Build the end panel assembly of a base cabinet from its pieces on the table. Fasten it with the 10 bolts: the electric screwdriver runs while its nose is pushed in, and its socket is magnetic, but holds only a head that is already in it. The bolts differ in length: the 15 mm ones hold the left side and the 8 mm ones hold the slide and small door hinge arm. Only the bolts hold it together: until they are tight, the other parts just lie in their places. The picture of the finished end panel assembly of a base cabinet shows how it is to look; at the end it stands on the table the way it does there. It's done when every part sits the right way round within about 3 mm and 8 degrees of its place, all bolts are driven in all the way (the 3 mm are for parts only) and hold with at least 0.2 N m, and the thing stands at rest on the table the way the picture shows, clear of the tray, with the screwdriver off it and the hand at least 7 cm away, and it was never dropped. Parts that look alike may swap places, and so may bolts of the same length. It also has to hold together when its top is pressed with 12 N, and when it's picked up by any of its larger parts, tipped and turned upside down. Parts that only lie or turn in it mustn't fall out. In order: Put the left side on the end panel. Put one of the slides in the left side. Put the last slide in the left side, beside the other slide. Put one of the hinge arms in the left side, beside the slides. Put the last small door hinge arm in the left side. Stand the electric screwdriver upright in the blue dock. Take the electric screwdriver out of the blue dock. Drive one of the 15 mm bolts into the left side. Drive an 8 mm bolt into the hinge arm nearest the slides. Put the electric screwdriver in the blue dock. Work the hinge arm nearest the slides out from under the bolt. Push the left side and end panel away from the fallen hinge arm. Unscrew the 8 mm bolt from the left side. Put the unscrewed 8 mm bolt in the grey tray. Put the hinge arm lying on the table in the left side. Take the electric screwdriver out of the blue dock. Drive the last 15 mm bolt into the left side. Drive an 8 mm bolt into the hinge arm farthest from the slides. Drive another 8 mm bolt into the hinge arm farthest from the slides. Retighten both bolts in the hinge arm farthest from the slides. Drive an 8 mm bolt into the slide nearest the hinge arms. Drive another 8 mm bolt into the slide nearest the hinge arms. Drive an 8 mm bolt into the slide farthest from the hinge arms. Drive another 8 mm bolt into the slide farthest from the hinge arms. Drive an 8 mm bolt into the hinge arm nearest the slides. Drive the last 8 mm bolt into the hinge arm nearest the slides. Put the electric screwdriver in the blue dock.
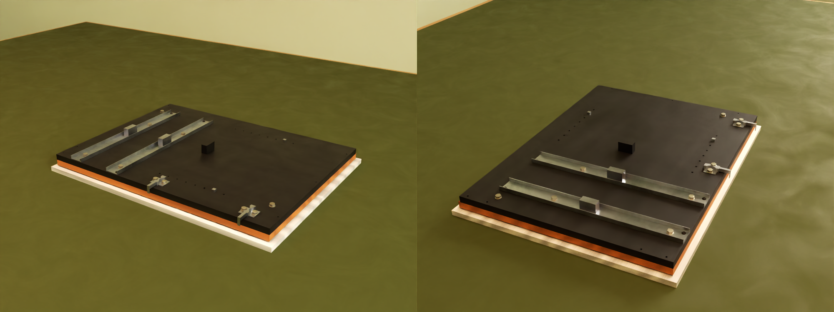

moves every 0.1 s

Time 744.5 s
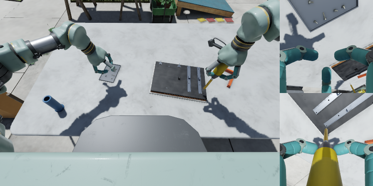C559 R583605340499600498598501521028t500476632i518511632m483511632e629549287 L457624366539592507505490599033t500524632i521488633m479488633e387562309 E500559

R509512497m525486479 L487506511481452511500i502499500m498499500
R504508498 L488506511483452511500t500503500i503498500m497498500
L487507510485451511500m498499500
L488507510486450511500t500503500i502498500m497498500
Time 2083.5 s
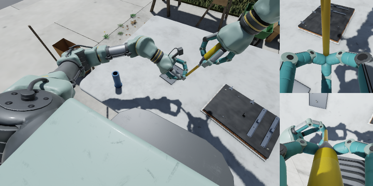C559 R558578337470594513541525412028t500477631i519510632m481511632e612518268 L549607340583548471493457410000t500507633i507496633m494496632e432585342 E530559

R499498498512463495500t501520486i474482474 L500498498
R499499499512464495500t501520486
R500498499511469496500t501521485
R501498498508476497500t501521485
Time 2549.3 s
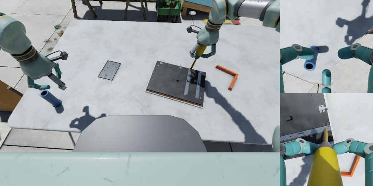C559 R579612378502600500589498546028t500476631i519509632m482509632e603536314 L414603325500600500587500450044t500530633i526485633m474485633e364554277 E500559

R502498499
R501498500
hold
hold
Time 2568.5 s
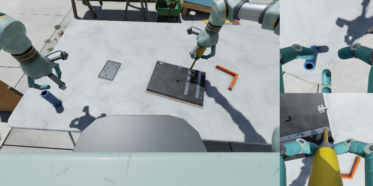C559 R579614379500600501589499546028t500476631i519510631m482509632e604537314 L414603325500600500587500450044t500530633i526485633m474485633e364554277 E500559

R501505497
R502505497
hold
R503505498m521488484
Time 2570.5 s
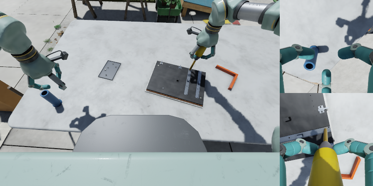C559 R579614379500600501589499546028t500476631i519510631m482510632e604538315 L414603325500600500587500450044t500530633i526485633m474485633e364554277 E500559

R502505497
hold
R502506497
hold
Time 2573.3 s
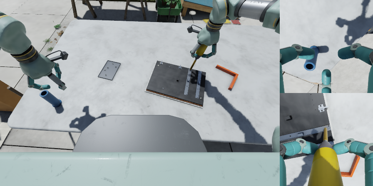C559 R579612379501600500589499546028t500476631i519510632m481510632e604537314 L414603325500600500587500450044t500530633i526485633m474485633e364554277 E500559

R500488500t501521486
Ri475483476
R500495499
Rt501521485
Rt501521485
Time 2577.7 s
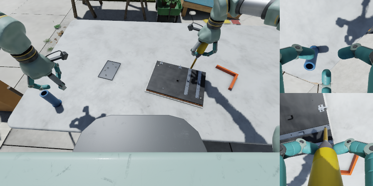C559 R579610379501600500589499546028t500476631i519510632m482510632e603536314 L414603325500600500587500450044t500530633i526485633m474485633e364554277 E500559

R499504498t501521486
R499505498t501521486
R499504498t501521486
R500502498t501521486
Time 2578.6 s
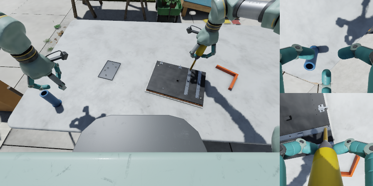C559 R579613379502600500589498546028t500476631i519510632m482510632e603537314 L414603325500600500587500450044t500530633i526485633m474485633e364554277 E500559

Rt501521486
Rt501521486
Rt501521486i475483476
Rt501521486
R500498499500500499500t501521486
Rt501521486
Rt501521486
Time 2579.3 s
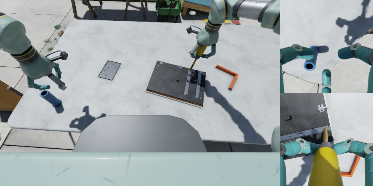C559 R579613379502600500589498546028t500476631i519510632m482510632e603537314 L414603325500600500587500450044t500530633i526485633m474485633e364554277 E500559

Rt501521486
Rt501521486
Rt501521486
Rt501521486
Rt501521486
Rt501521486
Rt501521486
Rt501521486
Rt501521486
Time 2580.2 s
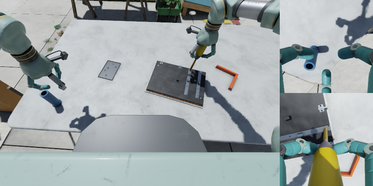C559 R579613379503600500589498546028t500476631i519510632m482510632e603537314 L414603325500600500587500450044t500530633i526485633m474485633e364554277 E500559

Rt501521486
Rt501521486
Rt501521486
Rt501521486
Rt501521486
R501498498t501521486
R500501498t501521486
R500502498t501521486
R500504498t501521486
R500505498t501521486
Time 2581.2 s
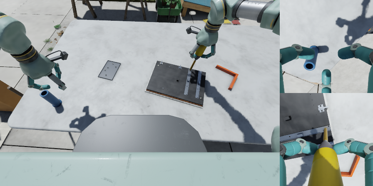C559 R579613379503600500589498546028t500476631i519510632m482510632e603537315 L414603325500600500587500450044t500530633i526485633m474485633e364554277 E500559

Rt501521486
hold
R500504498t501521487i475483477
R500504498t501521487
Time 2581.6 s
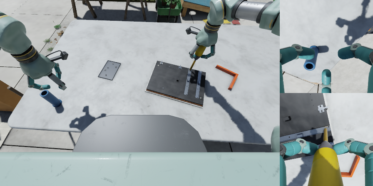C559 R579614379503600500589498546028t500476631i519510632m482510632e603538315 L414603325500600500587500450044t500530633i526485633m474485633e364554277 E500559

R500505497t501521487
R501505497t501521486
Rt501521486
R503505497
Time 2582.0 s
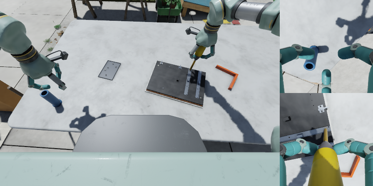C559 R579614379503600500589497546028t500476631i519510631m482510632e603538315 L414603325500600500587500450044t500530633i526485633m474485633e364554277 E500559

R503505498t501521487
R502505499t501520487
Rt501520487
R500505499t501520487
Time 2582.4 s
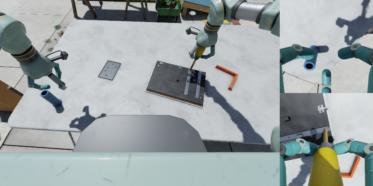C559 R579614379502600500589498546028t500476631i519510631m481510632e603538315 L414603325500600500587500450044t500530633i526485633m474485633e364554277 E500559

R500506498t501520487i475482476
Rt501520487
Rt501520488
R502506497t501520488i476483478
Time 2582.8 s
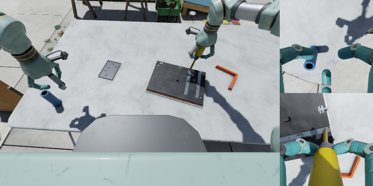C559 R579614380502600500589498546028t500476631i519510631m482510632e603538315 L414603325500600500587500450044t500530633i526485633m474485633e364554277 E500559

Rt501520488
Rt501520488i475483477
Rt501520488
hold
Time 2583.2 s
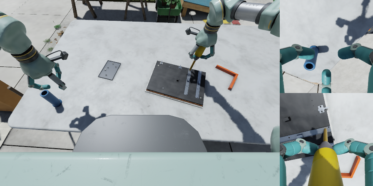C559 R579614379502600500589498546028t500476631i519510631m481510632e603538315 L414603325500600500587500450044t500530633i526485633m474485633e364554277 E500559

hold
Rt501520487
Rt501520487
R502506498
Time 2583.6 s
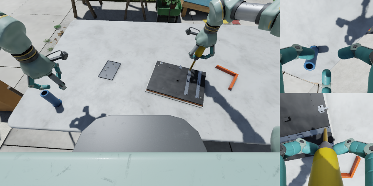C559 R579615379502600500589498546028t500476631i519510631m482510632e603538315 L414603325500600500587500450044t500530633i526485633m474485633e364554277 E500559

hold
Rt501520488
Rt501520488
Rt501520488
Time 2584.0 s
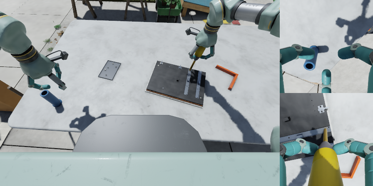C559 R579615379502600500589498546028t500476631i519510631m482510632e603539315 L414603325500600500587500450044t500530633i526485633m474485633e364554277 E500559

Rt501520488
Rt501520488
R501506498t501520488
Rt501520488
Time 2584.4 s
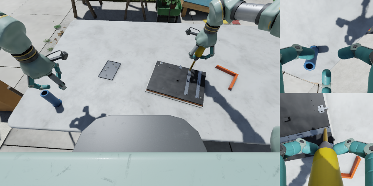C559 R579615379502600500589498546028t500476631i519510631m481510632e603539315 L414603325500600500587500450044t500530633i526485633m474485633e364554277 E500559

Rt501520488
hold
hold
hold
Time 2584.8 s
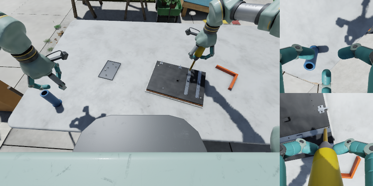C559 R579615380503600500589498546028t500476631i519510631m481510632e603539316 L414603325500600500587500450044t500530633i526485633m474485633e364554277 E500559

hold
hold
hold
hold
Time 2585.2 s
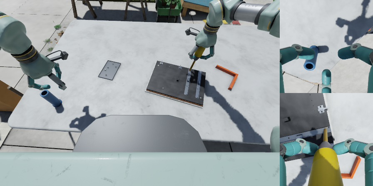C559 R579615379503600500589498546028t500476631i519510631m481510632e603539316 L414603325500600500587500450044t500530633i526485633m474485633e364554277 E500559

hold
hold
Ri475484478
Rt501521487m517484484
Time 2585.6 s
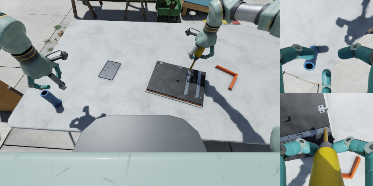C559 R579615379503600500588498547028t500476631i521507631m484512631e603539316 L414603325500600500587500450044t500530633i526485633m474485633e364554277 E500559

Rt501521487i473486477
R502505498t501521487i472486476
Rt501520487
Rt501520488i473486477
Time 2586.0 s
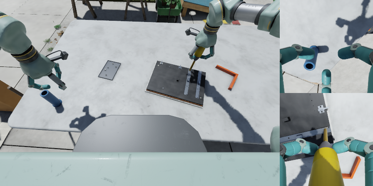C559 R579615379502600500589498546028t500476631i521508631m483512631e603539315 L414603325500600500587500450044t500530633i526485633m474485633e364554277 E500559

R502506498t501520488
Ri472486477m518484484
hold
Rt501521488
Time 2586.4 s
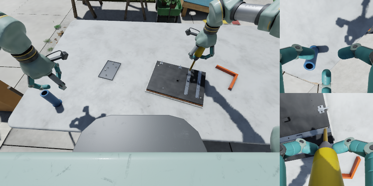C559 R579615380502600500589498546028t500476631i520508631m483511631e603539316 L414603325500600500587500450044t500530633i526485633m474485633e364554277 E500559

Rt501520488i472486476
Rt501520488
Rt501521487
Rt501521488
Rt501520488
Rt501520488m519484483
Rt501521487
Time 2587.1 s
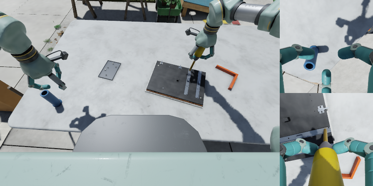C559 R579615380502600500589498546028t500476631i520509631m483511631e603539316 L414603325500600500587500450044t500530633i526485633m474485633e364554277 E500559

R502505497t501521488i472486476
Rt501520488
Rt501520488
Rt501520488m519484483
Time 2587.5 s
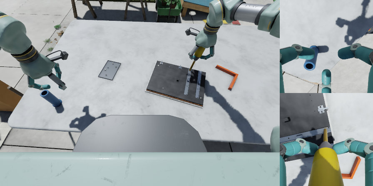C559 R579615379502600500589498546028t500476631i519509631m482510631e603539315 L414603325500600500587500450044t500530633i526485633m474485633e364554277 E500559

Rt501520488
Rt501520488
Rt501520488i472484475
R502492497t501520488
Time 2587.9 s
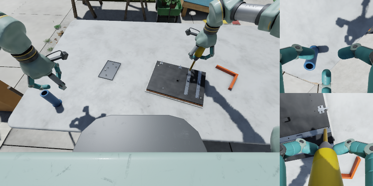C559 R579615379502600500589498546028t500476631i519510631m481509631e603539315 L414603325500600500587500450044t500530633i526485633m474485633e364554277 E500559

R502475497i473484475
R502468497t501520487i473484476
R501469498t501522486i473484474
R499477498t501522486m523487482
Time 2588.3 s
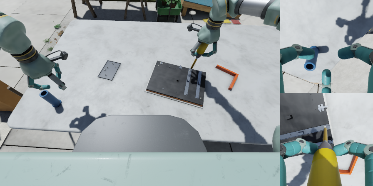C559 R579609379503600500589498546028t500476631i517511631m479508632e603534313 L414603325500600500587500450044t500530633i526485633m474485633e363554276 E500559

R499488497t501521486i475482475
Rt501521486
Rt501521486m524488482
Rt501521486
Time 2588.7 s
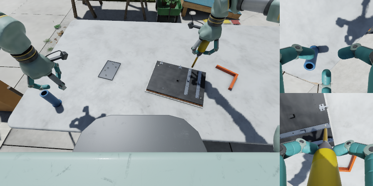C559 R579606379503600500589498546028t500476631i516511631m479508632e603533314 L414603325500600500587500450044t500530633i526485633m474485633e364554277 E500559

Rt501521486
Rt501521486
Rt501521486m524488482
Rt501521486i476481475
Rt501521486m524489482
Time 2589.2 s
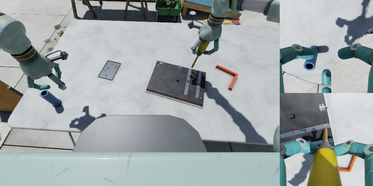C559 R579606379503600500589498546028t500476631i517511631m479508632e603533314 L414603325500600500587500450044t500530633i526485633m474485633e364554277 E500559

Rt501521486
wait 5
Rm524489482
Ri476481476
hold
hold
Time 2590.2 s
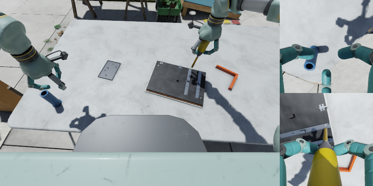C559 R579606379503600500589498546028t500476631i517511631m480509632e603533314 L414603325500600500587500450044t500530633i526485633m474485633e364554277 E500559

Ri476480475
Rm524490482
hold
Ri477480476
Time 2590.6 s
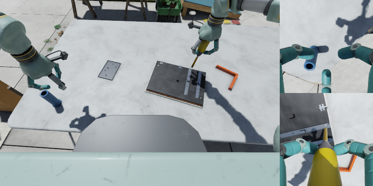C559 R579606379503600500589498546028t500476631i518510632m480509632e603533314 L414603325500600500587500450044t500530633i526485633m474485633e364554277 E500559

Ri477481477
hold
hold
Ri476481476
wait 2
Ri477481476
Rm524489481
hold
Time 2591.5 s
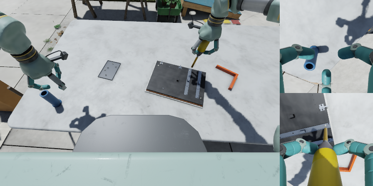C559 R579606379503600500589498546028t500476631i518510632m481510632e603533314 L414603325500600500587500450044t500530633i526485633m474485633e364554277 E500559

hold
Ri477481477
hold
hold
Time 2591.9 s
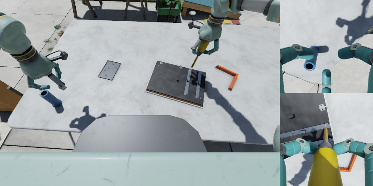C559 R579606379503600500589498546028t500476631i519509632m481511632e603533314 L414603325500600500587500450044t500530633i526485633m474485633e364554277 E500559

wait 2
Rm522487482
hold
Ri475484478
hold
Ri475484477m521486481
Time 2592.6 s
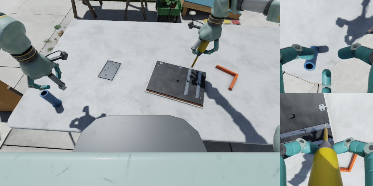C559 R579606379503600500589498546028t500476631i520508632m482511632e603533314 L414603325500600500587500450044t500530633i526485633m474485633e364554277 E500559

hold
hold
Ri474484477
hold
hold
Rm521486481
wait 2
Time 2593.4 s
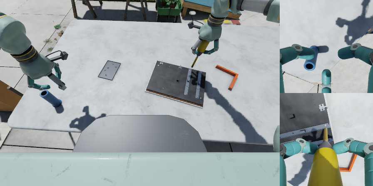C559 R579606379503600500589498546028t500476631i519509632m482511632e603533314 L414603325500600500587500450044t500530633i526485633m474485633e364554277 E500559

Ri474484476
hold
Rm521485481
hold
Rt501522485
Rt501522485
hold
Rt501521486
Rt501521486
hold
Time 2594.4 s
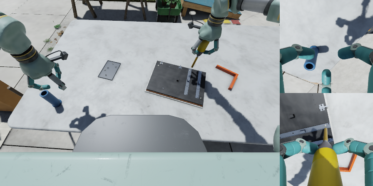C559 R579606379503600500589498546028t500476632i519509632m481510632e603533314 L414603325500600500587500450044t500530633i526485633m474485633e364554277 E500559

Rt501522485i474484476
Rt501522485
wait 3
Rm521485481
Rt501521486
Rt501521486
Rt501521486
hold
Ri473484476
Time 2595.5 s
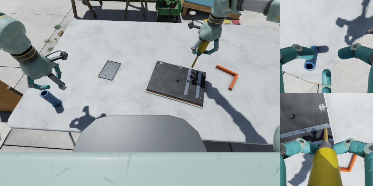C559 R579606379503600500589498546028t500476632i519509632m481510632e603533314 L414603325500600500587500450044t500530633i526485633m474485633e364554277 E500559

hold
hold
hold
Rt501521486i474484476
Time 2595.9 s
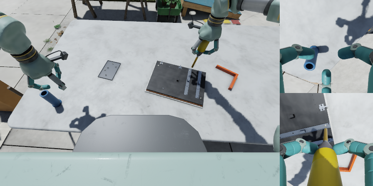C559 R579606379503600500589498546028t500476632i518510632m481509632e603533314 L414603325500600500587500450044t500530633i526485633m474485633e364554277 E500559

Rt501521486
hold
Rt501522485
Rt501522485
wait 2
Rt501521485i474483476
Rt501521485
hold
Rt501522485
hold
Rt501521485i475482476
Rt501521485
Rm523487481
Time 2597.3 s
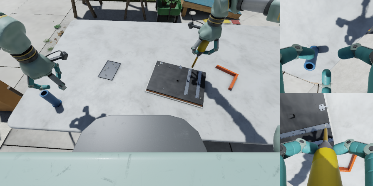C559 R579606379503600500589498546028t500476632i518510632m480509632e603533314 L414603325500600500587500450044t500530633i526485633m474485633e364554277 E500559

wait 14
Rm523487481
hold
hold
hold
hold
hold
hold
hold
hold
Rm523488481
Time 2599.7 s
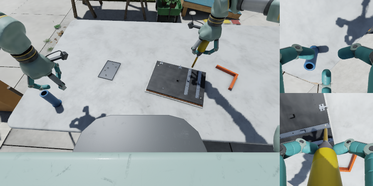C559 R579606379503600500589498546028t500476632i518510632m481509632e603533314 L414603325500600500587500450044t500530633i526485633m474485633e364554277 E500559

hold
Ri475482477
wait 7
Rm522487482
hold
hold
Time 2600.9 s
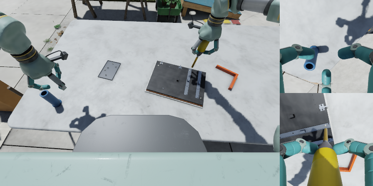C559 R579606379503600500589498546028t500476632i518510632m481510632e603533314 L414603325500600500587500450044t500530633i526485633m474485633e364554277 E500559

Ri475482476
hold
hold
hold
Ri475482477
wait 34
Rm522488482
hold
hold
hold
hold
Rt501522485
hold
hold
hold
hold
hold
hold
hold
hold
hold
hold
hold
hold
hold
hold
L501499499500499500500
L501500500500496500500
L503501502500492500500
L505502505500484500500
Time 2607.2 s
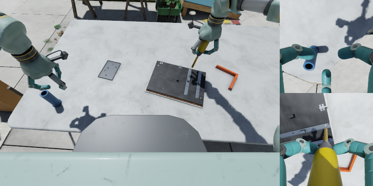C559 R579606379503600500589498546028t500476632i519510632m481510632e603533314 L414603325500600500588500453044t500530633i526485633m474485633e364554277 E500559

L508504509500476500500
L511506513500467500500
L513508517500459500500
L513509520500453500500
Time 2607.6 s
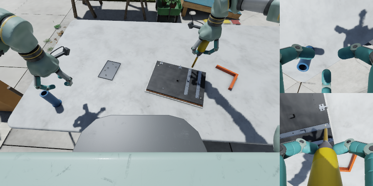C559 R579606379503600500589498546028t500476632i519510632m481510632e603533314 L417604328500600500597500475044t500530633i526485633m474485633e366556281 E500559

L514509521501450500500
L514510521500448500500
L514510521501448500500
L514510521500447501500e520522523
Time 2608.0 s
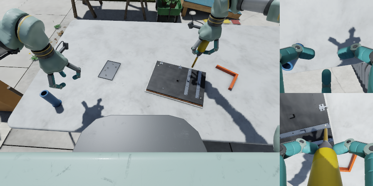C559 R579606378503600500589498546028t500476632i519510632m481510632e603533314 L421608335500600500594500533044t500530633i526485633m474485633e371561288 E500559

L514510521500447501500e520518522
L515510521500447500500
L515510521500447500500e519510521
L515510521501447500500
